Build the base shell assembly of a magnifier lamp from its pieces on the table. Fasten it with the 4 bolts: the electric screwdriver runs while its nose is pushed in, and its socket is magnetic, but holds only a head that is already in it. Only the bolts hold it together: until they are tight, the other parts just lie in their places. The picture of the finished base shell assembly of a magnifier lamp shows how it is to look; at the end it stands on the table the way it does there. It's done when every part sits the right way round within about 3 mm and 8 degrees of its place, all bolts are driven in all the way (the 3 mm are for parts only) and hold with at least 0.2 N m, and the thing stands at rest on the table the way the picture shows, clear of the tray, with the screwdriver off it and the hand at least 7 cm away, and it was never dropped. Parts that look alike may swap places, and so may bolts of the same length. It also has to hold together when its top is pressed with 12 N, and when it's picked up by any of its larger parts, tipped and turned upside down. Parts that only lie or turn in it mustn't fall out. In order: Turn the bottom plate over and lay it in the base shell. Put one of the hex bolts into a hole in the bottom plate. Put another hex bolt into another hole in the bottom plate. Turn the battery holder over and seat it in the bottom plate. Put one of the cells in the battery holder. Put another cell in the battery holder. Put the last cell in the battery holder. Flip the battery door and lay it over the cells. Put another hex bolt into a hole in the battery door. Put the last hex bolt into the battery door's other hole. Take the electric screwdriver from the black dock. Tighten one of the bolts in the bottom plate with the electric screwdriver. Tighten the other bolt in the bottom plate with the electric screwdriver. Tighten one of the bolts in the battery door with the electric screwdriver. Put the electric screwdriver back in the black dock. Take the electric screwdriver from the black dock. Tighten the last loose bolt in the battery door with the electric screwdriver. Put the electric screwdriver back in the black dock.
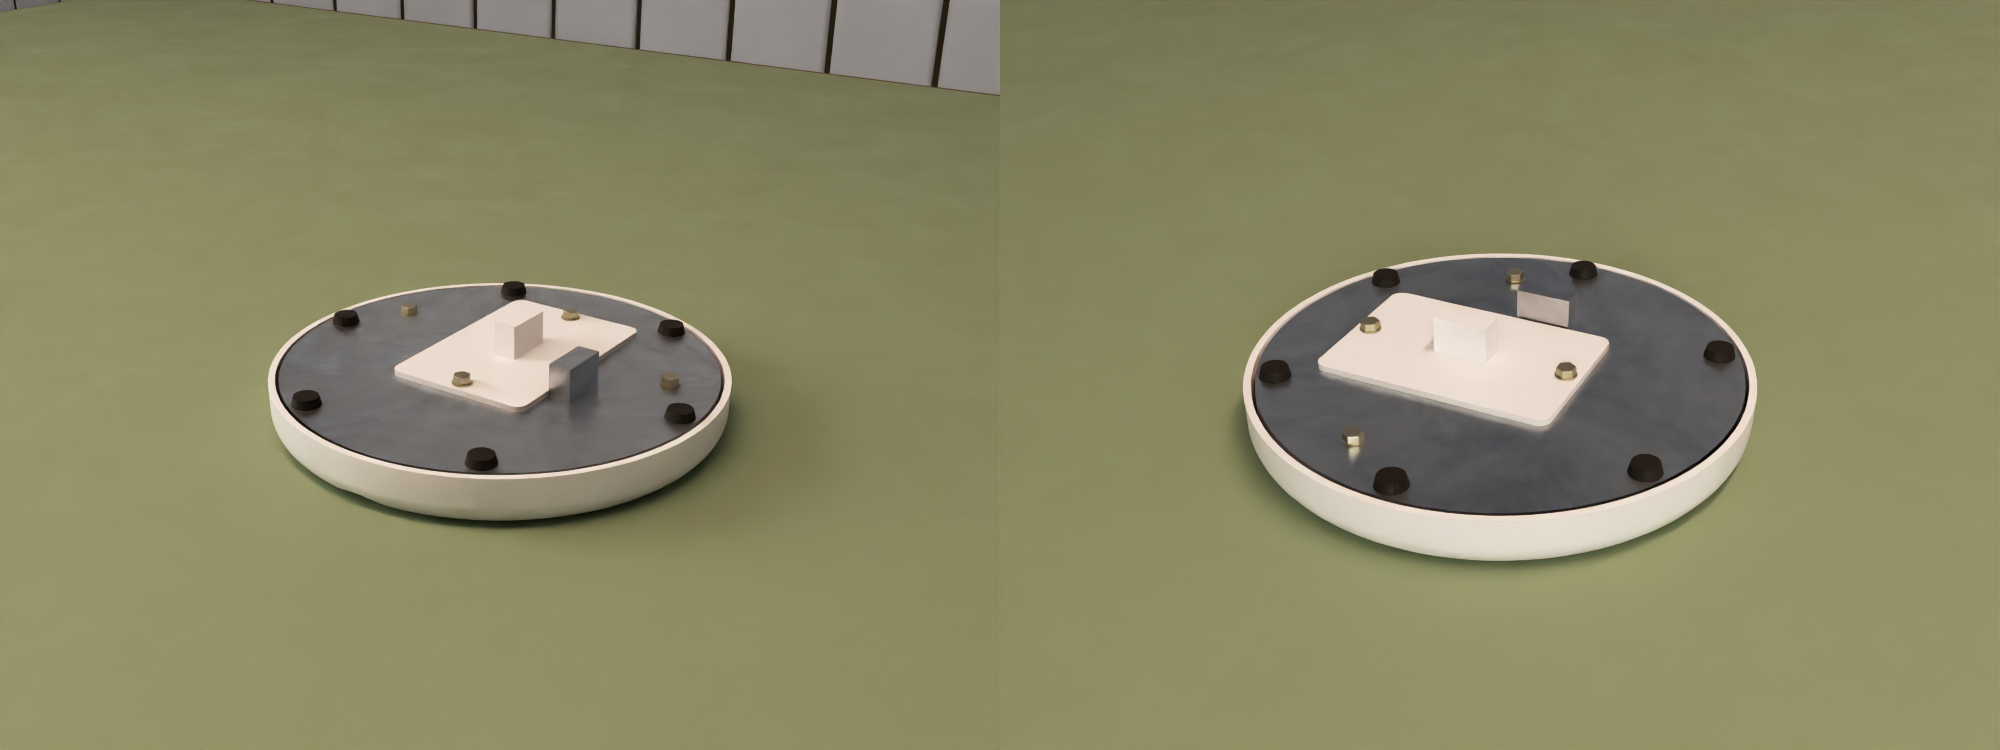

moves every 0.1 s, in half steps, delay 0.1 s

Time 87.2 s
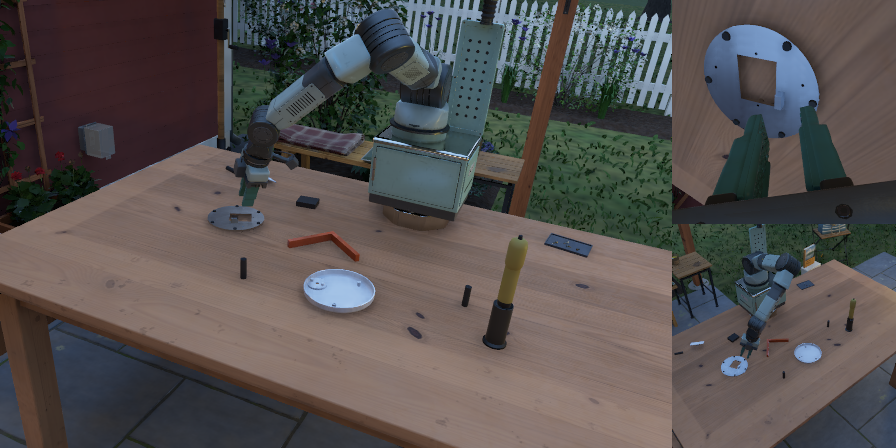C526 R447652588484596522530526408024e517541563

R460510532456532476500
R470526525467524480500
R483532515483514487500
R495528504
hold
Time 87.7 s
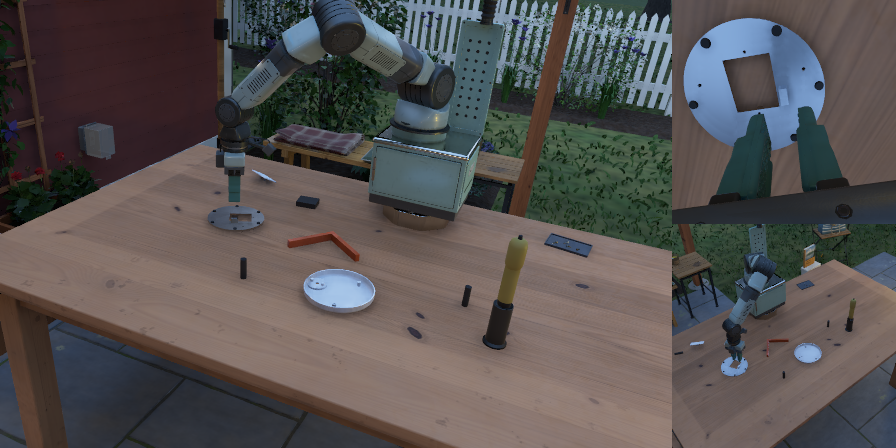C526 R441656593500600500514500401024e499541578

hold
R500500500
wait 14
R500504500500502500500
R500518500
R502536501500502500500
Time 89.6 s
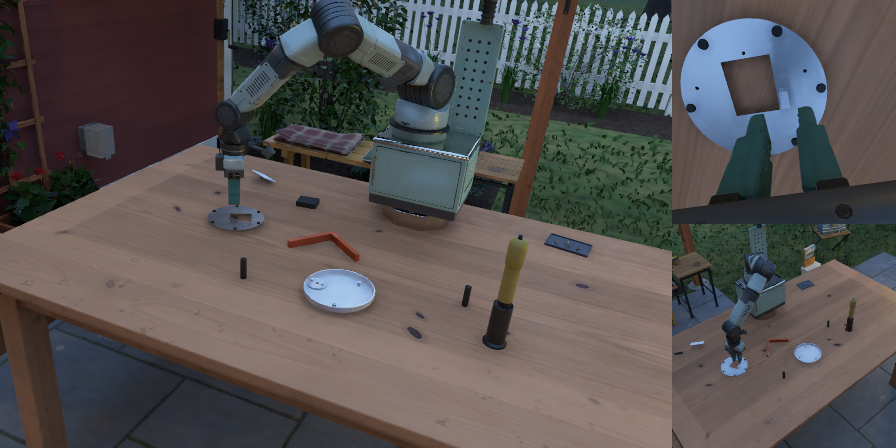C526 R441658593500600500514500401024e497543578

R504554501
R503560502500502500500
R502550501
R498534499499502502500
R498518499
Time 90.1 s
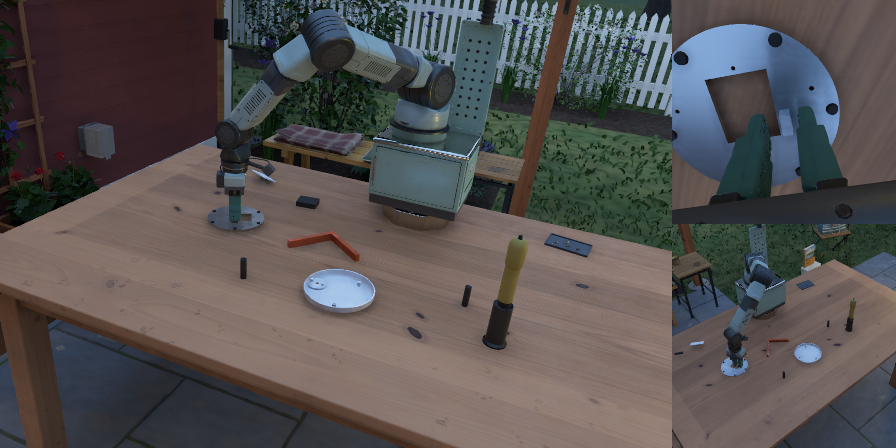C526 R441670594500600500512500401024e493551578

hold
hold
R502500501500500500476
hold
hold
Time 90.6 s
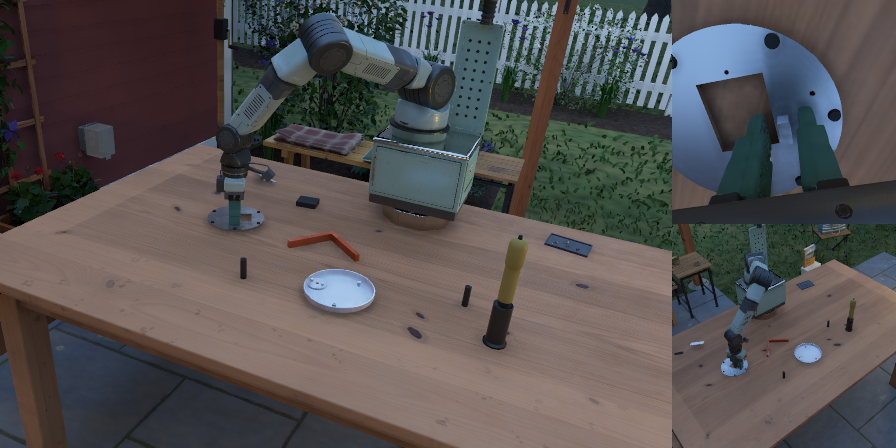C526 R441672594500600500512500401021e492552579

R499498502
hold
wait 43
R499492502
R497484500
R498472499
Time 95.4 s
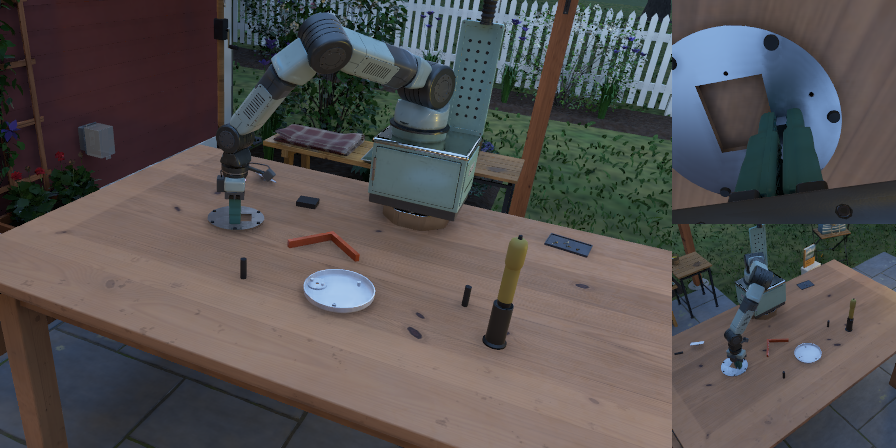C526 R441672594500600499512499401008e493551579

R498464499
R500470500
R500480500
hold
hold
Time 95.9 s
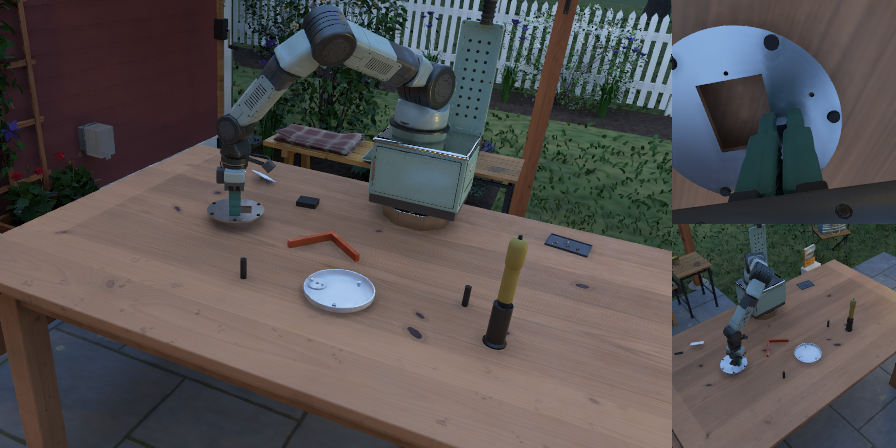C526 R441666593500600499512499401008e494547579

hold
hold
R500496500503500500500
hold
hold
hold
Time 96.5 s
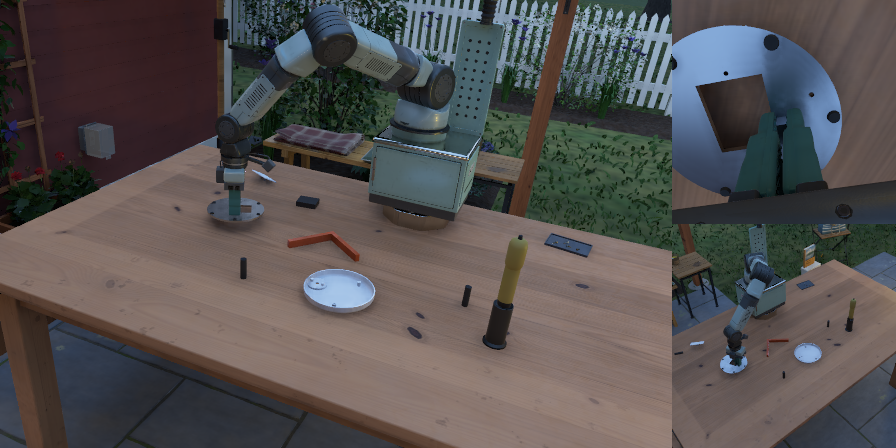C526 R441666593500600500512500401008e495547578

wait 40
R500490500
R502482497e509494495
R511474489500502500500
R526472477500506500500
R538466464502512501500
R548462454503514500500
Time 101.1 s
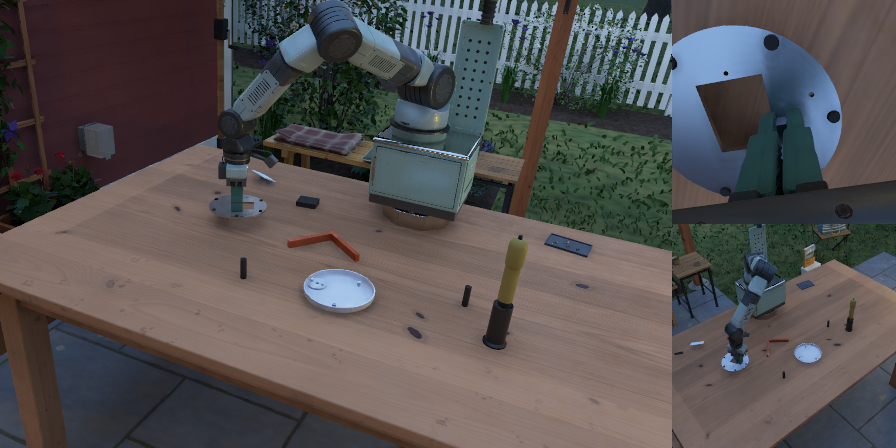C526 R445661590500600500509500400008e501542575

R558464444503516500500e565470462
R570468435501518498500
R579476430500518500500e577476459
R579482430500518500500
R578490429503518500500
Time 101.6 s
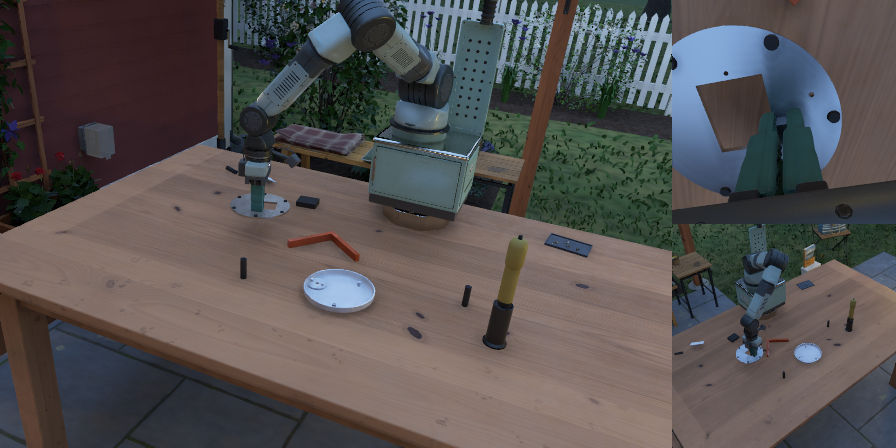C526 R460654576500600500494500400008e515536567

R576492425503518500500
R573494428500518500500
R573496428500518500500e575502472
R573500428501518498500
R576502425501518498500
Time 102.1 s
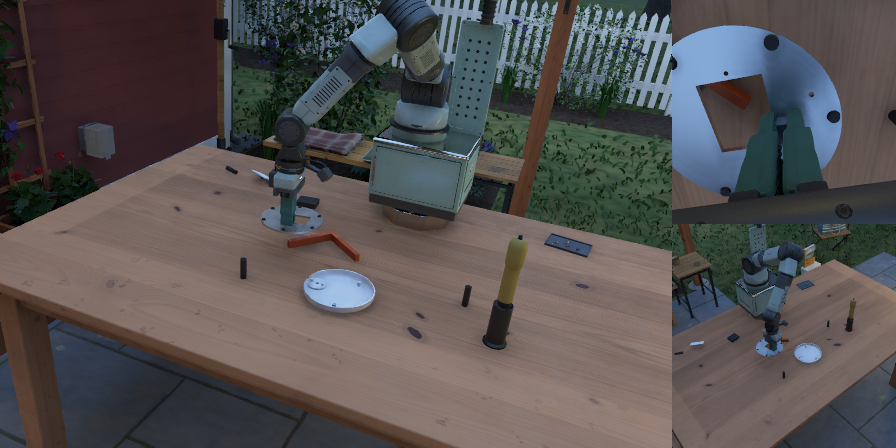C526 R482653555500600501476501403008e539534557

R579502424500518500500
R577502430502518501500e577516479
R577504430501518498500
R575508429501518498500
R567512436500516500500
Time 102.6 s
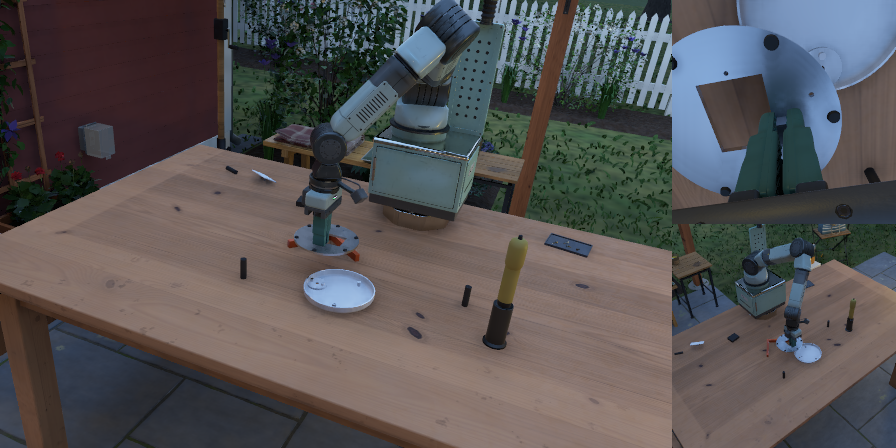C526 R502655535500600501459501409008e558538552

R565518442502514501500e558530487
R553520455500512500500
R536522470501510498500
R519518482
R509514492
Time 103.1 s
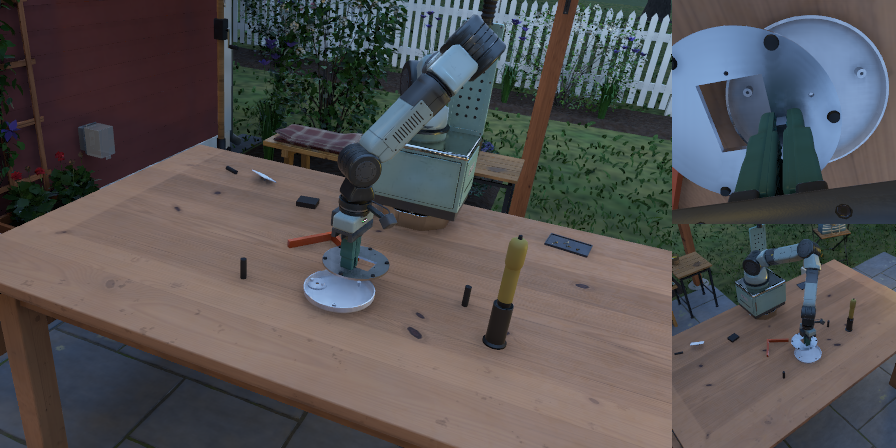C526 R516661523500600501449501414008e567545550

R501506498500500500500
hold
hold
R500496500
hold
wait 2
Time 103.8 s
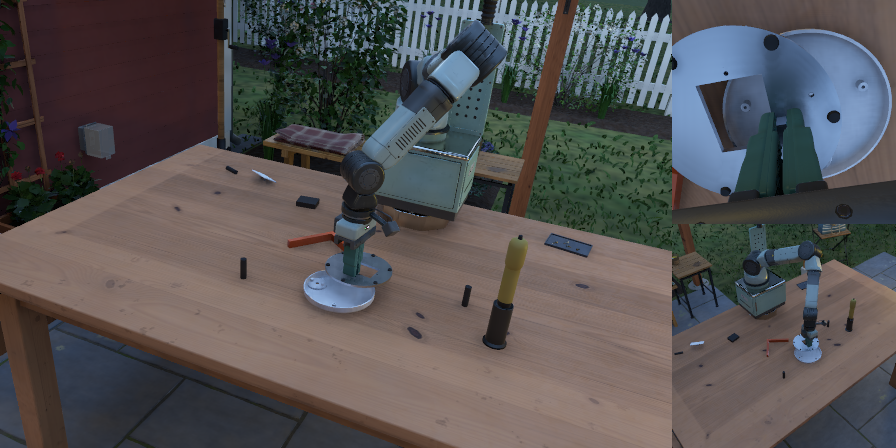C526 R516662522500600501449501414008e567546549

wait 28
R498498499
R494498495
R486498489
R476500482
R470502474
R465506470
